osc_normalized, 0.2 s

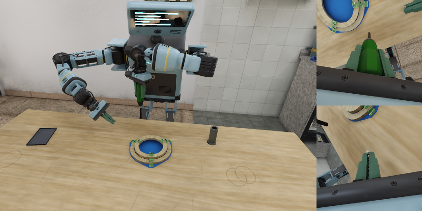R 418 -198 72, 0 74 -68, 70 -48 -52, 2. L 404 -42 245, -1 0 -100, -61 -79 0, 34. Base. Camera 1271 146 656, -88 -9 -47, -12 99 2

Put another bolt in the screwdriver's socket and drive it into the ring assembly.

[-0.044, 0.279, 0.008, 0.108, -0.371, 0.308, 1.00, 0.000, 0.000, 0.000, 0.000, 0.000, 0.000, 0.99, 0.000, 0.000, 0.000]
